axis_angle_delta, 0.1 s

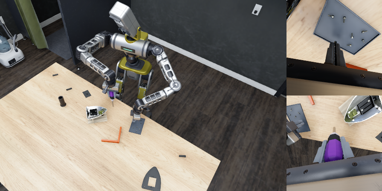R 452 19 1006, -1 1 -100, 18 -98 -1, 32. L 462 197 803, 5 -17 -98, 91 41 -2, 2. Base. Camera 1345 524 2222, -62 -19 -76, -35 94 5

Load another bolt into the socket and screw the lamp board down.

right position: 0.0 0.0 0.1; rotation: 0.25 -0.86 -0.45 0.1; gripper: 2.1
left position: -0.2 -1.8 0.3; rotation: -0.41 0.09 0.91 19.3; gripper: 0.3
base: 0.0 0.0 0.0
